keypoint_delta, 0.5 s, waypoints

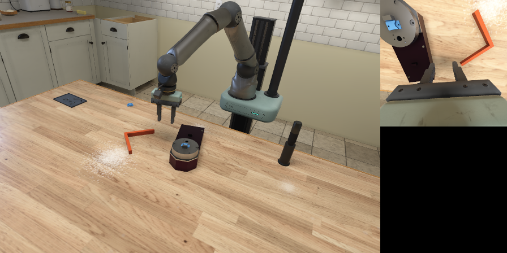R -58 501 844, 0 100 -1, -98 0 21, 44. Base. Camera 617, 4 53 85, 100 -8 0

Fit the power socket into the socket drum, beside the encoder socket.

R431510592502500504501500499 B500501500
